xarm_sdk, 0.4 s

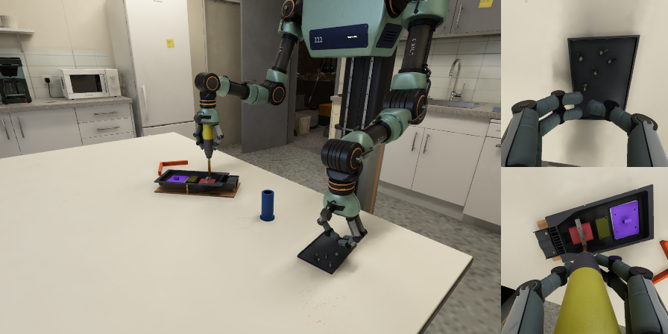R 478 -284 928, 1 -3 -100, 50 -86 3, 28, tips 0 -23 146, 12 23 146, -12 21 146. L 446 299 797, -9 5 -99, 8 -100 -6, 5, tips 0 12 130, 12 -11 131, -12 -10 131. Base. Camera 996 618 1221, -59 -73 -35, -78 63 0
right.set_servo_cartesian([478.0, -284.1, 927.8, 178.3, 0.2, 30.2])
right.set_gripper_position(187)
right.move_thumb(0.0, -22.9, 145.7)
right.move_index(11.5, 22.6, 145.9)
right.move_middle(-11.5, 21.5, 145.8)
left.set_servo_cartesian([446.3, 299.2, 797.5, -176.8, 5.0, 4.9])
left.set_gripper_position(33)
left.move_thumb(0.0, 11.6, 129.6)
left.move_index(11.5, -10.5, 130.5)
left.move_middle(-11.5, -10.2, 130.8)
base.move(0.0, 0.0, 0.0)

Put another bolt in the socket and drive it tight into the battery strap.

right.set_servo_cartesian([477.8, -284.2, 927.5, 178.3, 0.2, 30.3])
right.set_gripper_position(86)
right.move_thumb(0.0, 0.0, 136.4)
right.move_index(11.5, 2.3, 138.2)
right.move_middle(-11.5, 2.9, 138.1)
left.set_servo_cartesian([446.2, 299.3, 797.5, -176.8, 4.9, 4.9])
left.set_gripper_position(34)
left.move_thumb(0.0, 12.4, 129.6)
left.move_index(11.5, -10.4, 130.6)
left.move_middle(-11.5, -10.3, 130.8)
base.move(-0.1, 0.2, 0.0)
